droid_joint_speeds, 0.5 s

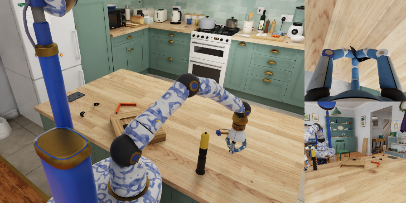R joints 12 56 -25 75 25 55 -43, 571 -253 81, 0 -1 -100, 100 3 0, 0, tips 0 -8 132, 8 5 132, -7 4 133. Torso joints 528. Base. Camera -381 -432 868, 71 51 -49, 58 -81 0

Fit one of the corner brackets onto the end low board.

[-0.56, -0.29, -0.17, 0.69, 0.18, -0.30, 0.99, 1.00, 0.000, 0.000, 0.000, 0.000, 0.000, 0.000, 0.000, 0.000, 0.000, 0.000, 0.000, 0.000, 0.000]
